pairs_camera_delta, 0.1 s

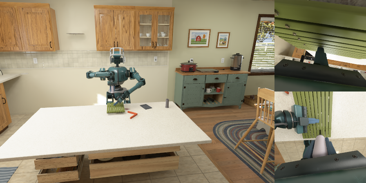R -305 -12 2109, 0 96 29, -95 9 -30, 33. L -280 162 2108, -74 64 19, 1 29 -96, 0. Base. Camera 1568, 0 -96 -29

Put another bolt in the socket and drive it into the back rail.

R: position x=+0 y=-1 z=+0 grip=-32 | L: position x=+0 y=+0 z=+0 rotation rx=+0.0 ry=+0.0 rz=-0.1 grip=+1
